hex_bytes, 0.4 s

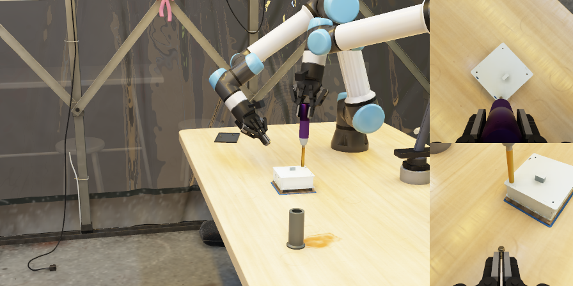R 169 537 1969, 57 72 -40, -67 13 -73, 2. L 290 407 1842, -18 95 -24, -82 -1 57, 32. Camera 656, 0 27 96, 100 1 0

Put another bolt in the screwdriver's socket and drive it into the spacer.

AD8A0BA4D8249BD62BFFE800800800800800800BEB
